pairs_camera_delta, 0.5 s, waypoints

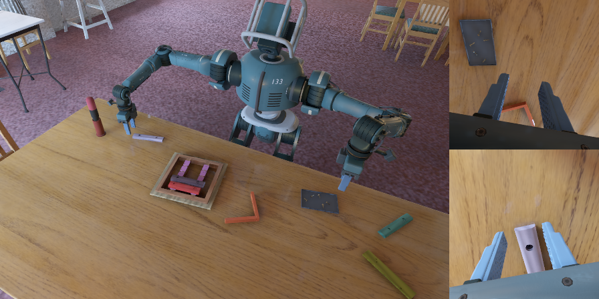R -467 -104 1446, -1 74 68, 17 -66 73, 46. L 371 100 904, -4 74 67, -43 60 -68, 39. Base. Camera 1718, 3 -74 -67

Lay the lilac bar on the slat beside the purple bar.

R: position x=+0 y=+0 z=+0 | L: position x=+9 y=+16 z=+11 rotation rx=-0.1 ry=+0.4 rz=+0.2 | base forward=+0 left=+0 turn_left=+0.0
